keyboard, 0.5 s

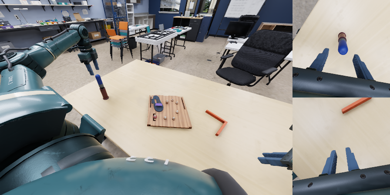R 446 412 112, -15 94 31, 90 0 43, 24. L -333 301 578, 0 100 0, 9 0 100, 62. Base. Head 35 43. Camera 548, 0 68 73, 100 0 0

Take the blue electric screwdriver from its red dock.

L> d3 f59 w5 x6
